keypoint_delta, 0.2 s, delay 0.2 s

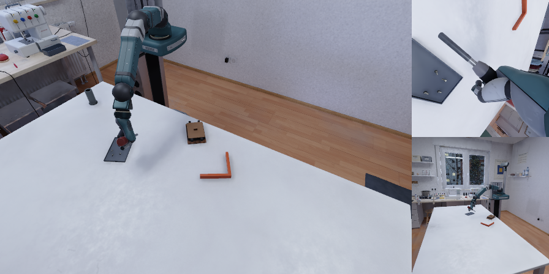R -360 691 605, -63 65 -42, 77 45 -46, 0, tips 35 64 103, 21 39 66, 6 39 65. Base. Camera 780, 1 71 70, 100 -2 0

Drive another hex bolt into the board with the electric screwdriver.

R478504486498508516498509516t499501499i501508491m501508492 B500500500
